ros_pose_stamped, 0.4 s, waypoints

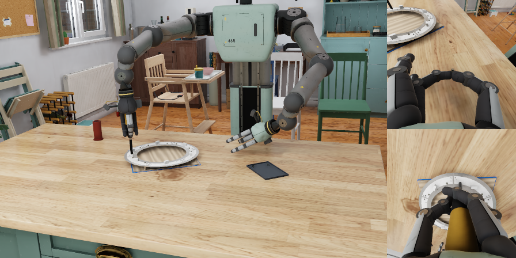R 705 -356 118, 8 8 -99, -86 -49 -11, 21, tips 0 -2 143, 23 -8 141, 0 36 147, -23 -10 140. L 516 64 51, -30 -82 -49, -94 34 0, 0, tips 0 9 129, 23 -78 145, 0 -5 130, -23 -78 145. Base. Camera 2227 393 622, -91 -29 -28, -29 96 -4
right_pose: {position: {x: 0.7049, y: -0.3555, z: 0.1184}, orientation: {x: -0.864, y: 0.500, z: -0.017, w: 0.053}}
right_gripper: {position: 0.0208}
right_thumb: {thumb_x: 0.0000, thumb_y: -0.0022, thumb_z: 0.1429}
right_index: {index_x: 0.0230, index_y: -0.0078, index_z: 0.1406}
right_middle: {middle_x: 0.0000, middle_y: 0.0363, middle_z: 0.1469}
right_ring: {ring_x: -0.0230, ring_y: -0.0098, ring_z: 0.1400}
left_pose: {position: {x: 0.5161, y: 0.0639, z: 0.0506}, orientation: {x: 0.495, y: -0.706, z: 0.290, w: 0.416}}
left_gripper: {position: 0.0000}
left_thumb: {thumb_x: 0.0000, thumb_y: 0.0089, thumb_z: 0.1285}
left_index: {index_x: 0.0230, index_y: -0.0779, index_z: 0.1450}
left_middle: {middle_x: 0.0000, middle_y: -0.0051, middle_z: 0.1304}
left_ring: {ring_x: -0.0230, ring_y: -0.0783, ring_z: 0.1450}
base: {forward: 0.0000, left: 0.0000, turn_left: 0.000}

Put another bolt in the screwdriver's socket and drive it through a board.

right_pose: {position: {x: 0.7046, y: -0.3545, z: 0.1119}, orientation: {x: -0.864, y: 0.500, z: -0.016, w: 0.055}}
right_gripper: {position: 0.0060}
right_thumb: {thumb_x: 0.0000, thumb_y: 0.0148, thumb_z: 0.1322}
right_index: {index_x: 0.0230, index_y: -0.0083, index_z: 0.1403}
right_middle: {middle_x: 0.0000, middle_y: 0.0085, middle_z: 0.1399}
right_ring: {ring_x: -0.0230, ring_y: -0.0100, ring_z: 0.1399}
left_pose: {position: {x: 0.5165, y: 0.0637, z: 0.0506}, orientation: {x: 0.495, y: -0.706, z: 0.289, w: 0.415}}
left_thumb: {thumb_x: 0.0000, thumb_y: 0.0040, thumb_z: 0.1246}
left_index: {index_x: 0.0230, index_y: -0.0776, index_z: 0.1451}
left_middle: {middle_x: 0.0000, middle_y: -0.0001, middle_z: 0.1283}
left_ring: {ring_x: -0.0230, ring_y: -0.0785, ring_z: 0.1450}
